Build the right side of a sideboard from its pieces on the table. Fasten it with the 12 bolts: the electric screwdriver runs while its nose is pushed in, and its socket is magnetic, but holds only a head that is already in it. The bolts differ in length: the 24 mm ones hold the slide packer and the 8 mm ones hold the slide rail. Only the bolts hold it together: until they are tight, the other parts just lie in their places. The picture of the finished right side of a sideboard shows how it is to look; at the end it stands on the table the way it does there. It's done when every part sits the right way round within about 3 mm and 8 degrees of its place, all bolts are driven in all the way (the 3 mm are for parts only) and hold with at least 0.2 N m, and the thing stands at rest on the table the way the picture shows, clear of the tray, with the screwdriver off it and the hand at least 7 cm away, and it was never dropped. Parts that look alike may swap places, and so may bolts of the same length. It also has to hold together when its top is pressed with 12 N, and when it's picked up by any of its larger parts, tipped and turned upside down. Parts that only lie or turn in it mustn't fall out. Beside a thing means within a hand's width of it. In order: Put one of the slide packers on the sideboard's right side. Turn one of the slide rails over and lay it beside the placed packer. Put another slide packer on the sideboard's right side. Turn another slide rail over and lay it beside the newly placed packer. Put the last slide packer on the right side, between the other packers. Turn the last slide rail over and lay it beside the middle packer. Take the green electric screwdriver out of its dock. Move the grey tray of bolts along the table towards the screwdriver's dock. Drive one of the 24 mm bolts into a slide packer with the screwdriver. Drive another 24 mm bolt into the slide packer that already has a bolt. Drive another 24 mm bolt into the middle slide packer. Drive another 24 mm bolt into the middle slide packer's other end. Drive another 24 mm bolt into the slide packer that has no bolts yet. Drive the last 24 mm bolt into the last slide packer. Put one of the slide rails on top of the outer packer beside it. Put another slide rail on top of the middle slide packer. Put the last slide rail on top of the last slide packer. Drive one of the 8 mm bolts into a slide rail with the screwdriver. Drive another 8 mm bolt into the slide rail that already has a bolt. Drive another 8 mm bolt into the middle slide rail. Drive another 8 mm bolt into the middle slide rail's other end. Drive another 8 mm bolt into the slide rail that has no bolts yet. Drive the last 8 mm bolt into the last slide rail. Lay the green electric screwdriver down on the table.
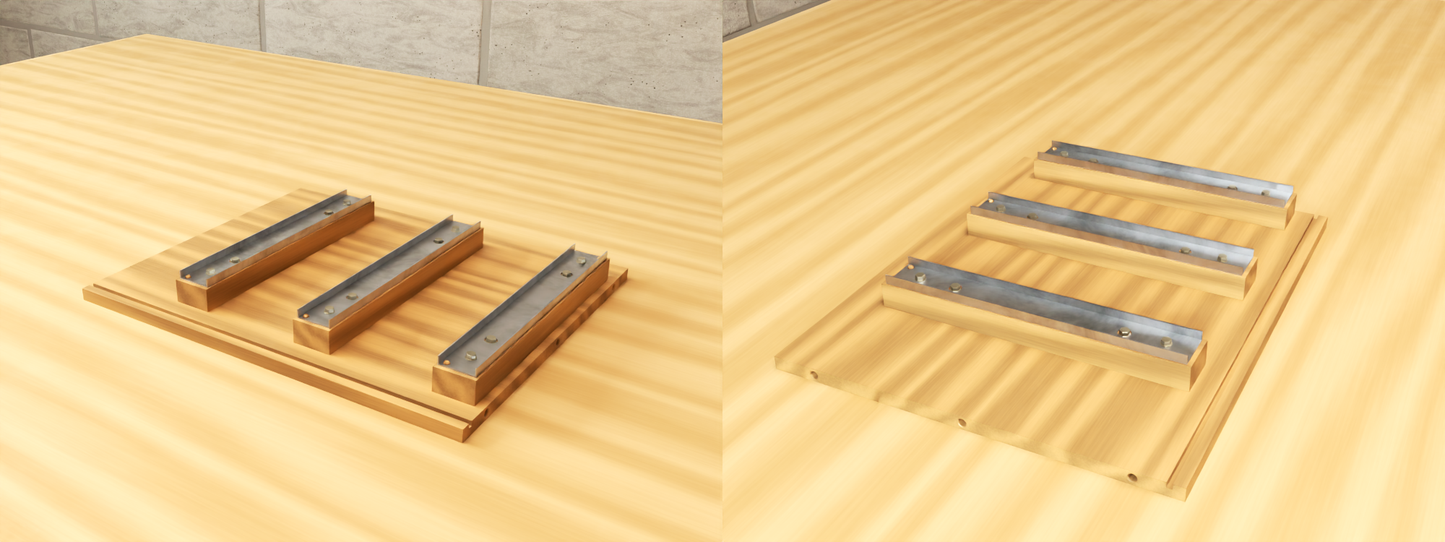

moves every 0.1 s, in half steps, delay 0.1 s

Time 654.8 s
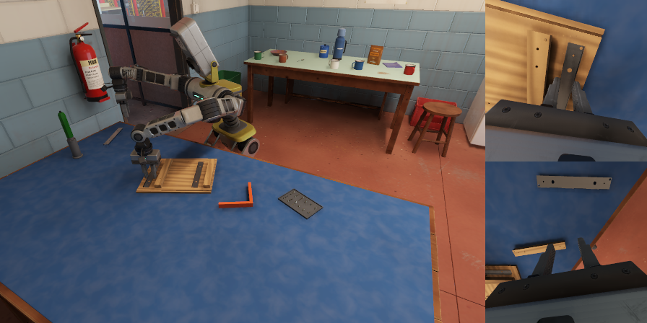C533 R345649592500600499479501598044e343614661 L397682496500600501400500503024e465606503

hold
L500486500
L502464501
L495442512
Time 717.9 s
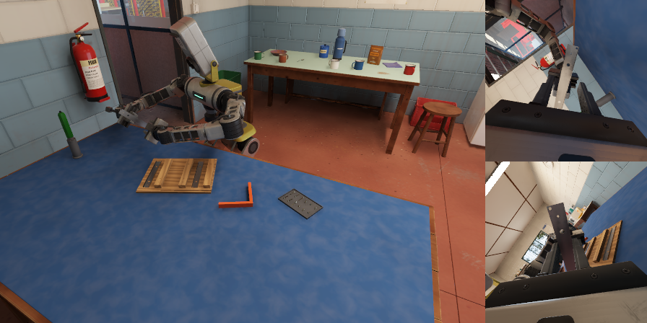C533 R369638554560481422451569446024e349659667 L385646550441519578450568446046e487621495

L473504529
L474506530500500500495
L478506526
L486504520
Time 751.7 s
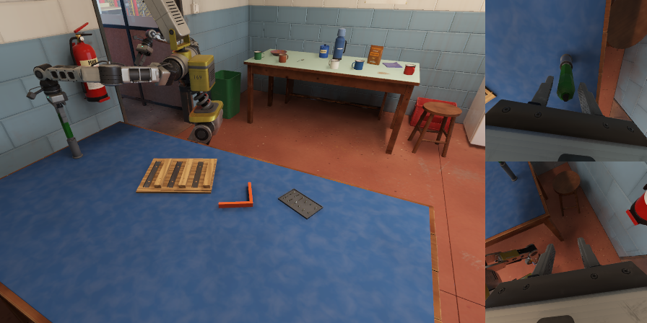C533 R326616720460576449422500562044e407600781 L291637545500600500430500572048e363581538

L499530502
L500512500
hold
L500500500500500500488
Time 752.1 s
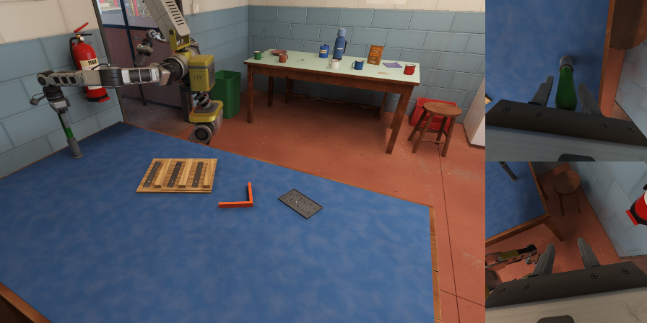C533 R326616720460576449422500562044e407600781 L291642545500600499430501572048e363583537

hold
L500498500500500500464
hold
hold
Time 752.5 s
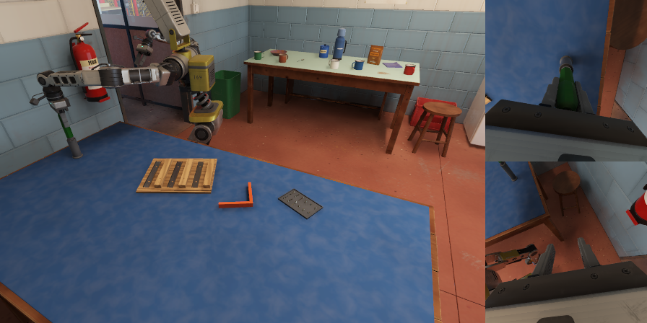C533 R326616720460576449422500562044e407600781 L291642545500600499430501572028e363583537

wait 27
L500490500
L500472500
L500444503
L500418503
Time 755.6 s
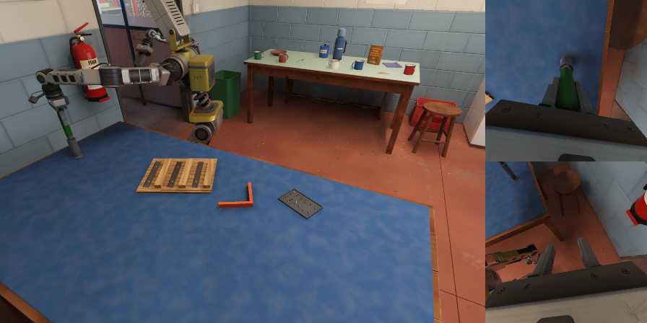C533 R326616719460576449422500562044e407600781 L291638545500600499430501572028e363583537

L500404500
L500402500
L501402498
L500402500
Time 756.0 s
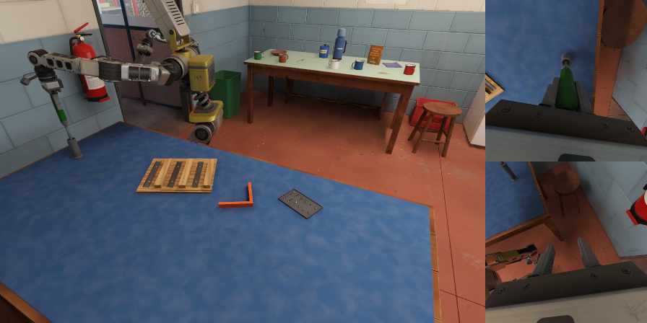C533 R326616719460576449422500562044e407600781 L291618545500600499430501572028e362577539

L500412500
L500430500500500500500
L500456500
L500480500
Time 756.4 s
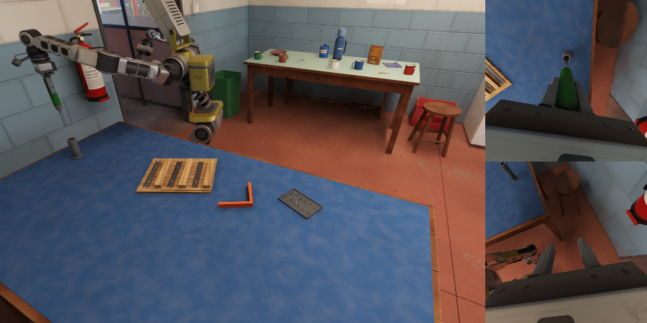C533 R326616720460576449422500562044e407600781 L291601545500600499430501572028e359570544

hold
hold
hold
R502500501 L500500503 B497500497
R506500508500502500500 L492498512500502500500e494492510 B488500485
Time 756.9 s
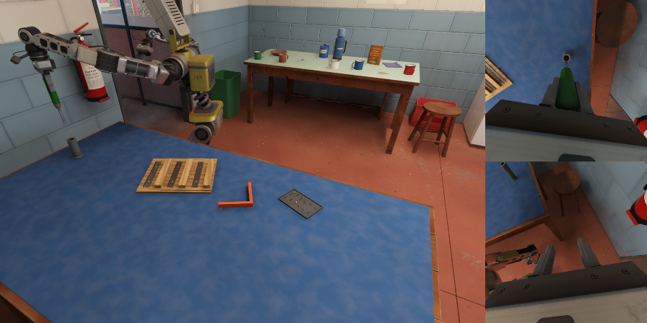C533 R326616720460576449422500562044e407600781 L291599545500600499430501572028e359569545

R519500524500508500500 L477496533500508500500 B473501467
R533498541500512500500 L466492558499512502500 B461502451
R539496544499512502500 L467494566499512502500 B454502444
R529498530499508502500 L474498552500508500500 B455502445
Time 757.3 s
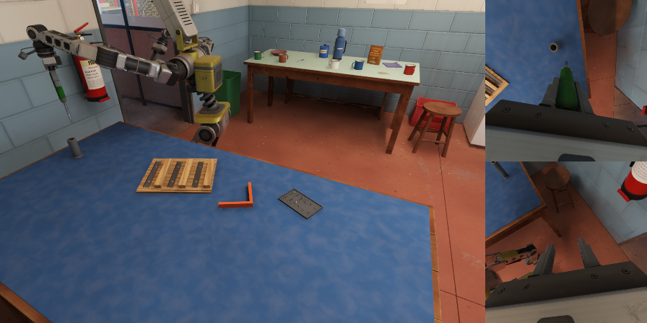C533 R352616733452576457434501575044e435599780 L287599567500600499444501583028e356567555

R511500509 L492500519 B463502455
R489500488501498498500 L505500478502498501500 B477501471
R465502470501490498500 L515500442502490501500 B492500490
R452502464500486500500 L525502424500486500500 B498500505
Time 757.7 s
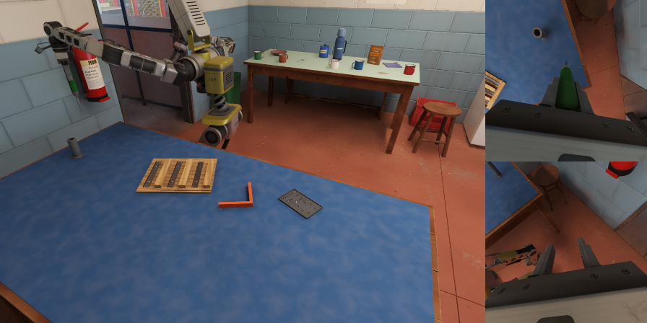C533 R377616739446576463444500583044e473598773 L292599582499600499455500589028e357567566

R453502463500486500500 L530502425498486499500 B494500515
R466498466500490500500 L532498438501490498500 B487500522
R478498473500492500500 L529494451500492500500 B480499530
R480500477500492500500 L522496461500492500500 B475499537
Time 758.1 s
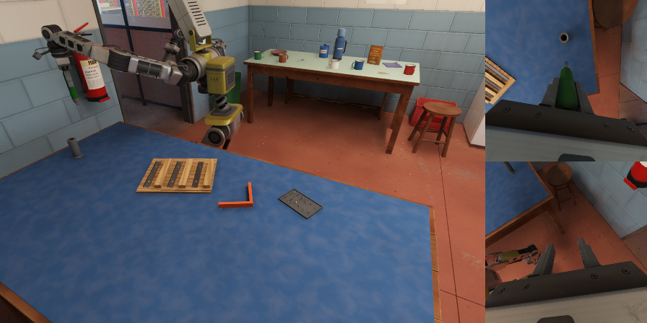C533 R367616725452576456432501574044e458601774 L305600558500600499442500582028e370569550

R483500477500494500500 L523496464500492500500 B471499544
R484498476502494501500 L524496465500494500500 B467499551
R485498477502494501500 L524498468500494500500 B462498557
R487498478500494500500 L525498471500494500500 B459498563
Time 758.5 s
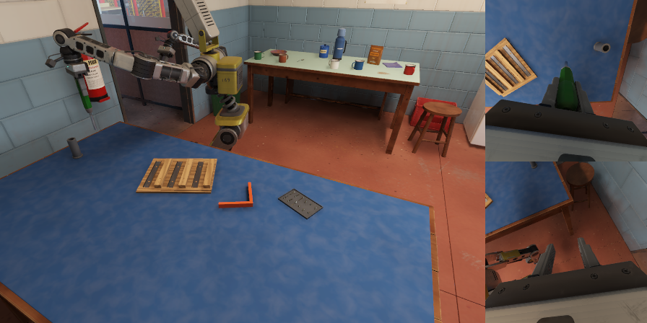C533 R365616703462576447419500559044e445602768 L338600527500600499427501569028e400571531

R490500481500494500500 L524496475500494500500 B456497568
R491500479e482496493 L521496478500496500500 B454497572
R494500482499496502500 L521498484500496500500 B451496575
R496498486499496502500 L520496488500496500500 B449496578
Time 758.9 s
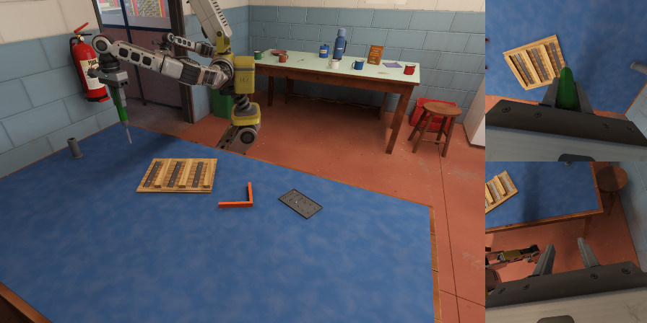C533 R372616673476576440407500537044e433602757 L390600496500600499413501548028e447573516

R498500490 L518496491 B448496581
R499500492500498500500 L514496493500498500500 B448496582
R500500494 L508498497500498500500 B448496581
B448496580
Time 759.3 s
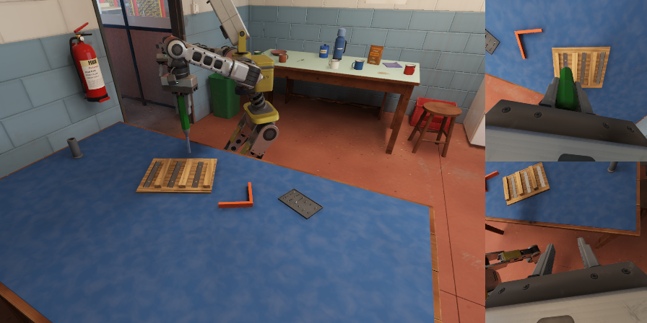C533 R390616645494576435401501510044e426602741 L454600479500600500403501523028e503575513

L497496503 B449496579
R500500503 L495496503 B451497577
R499500507 L490498502 B453497574
R498500512500502500500 L485498503500502500500 B455497570
